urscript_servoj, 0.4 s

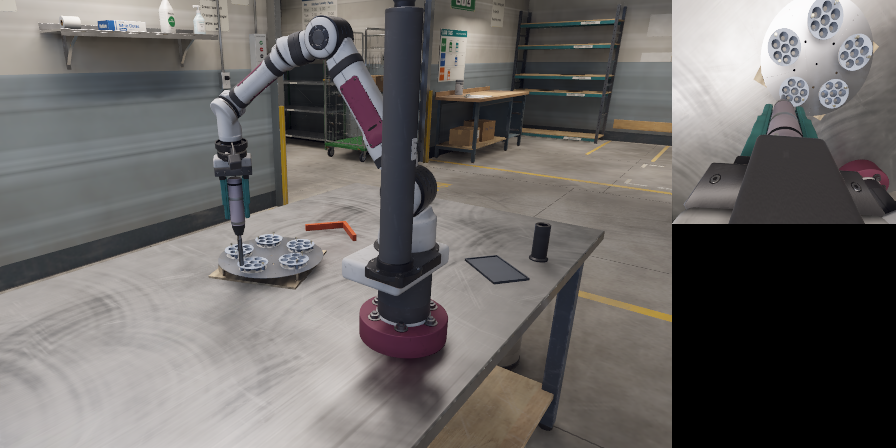R joints -9 27 97 -24 61 37, 429 47 174, 10 -9 -99, -64 -77 0, 33. Camera -425 704 510, 61 -72 -33, -77 -64 -1
servoj([-0.1658, 0.4643, 1.6932, -0.4109, 1.0605, 0.6526])
rq_move(150)

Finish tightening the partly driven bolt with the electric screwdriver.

servoj([-0.1657, 0.4669, 1.6986, -0.4082, 1.0494, 0.6585])
rq_move(252)
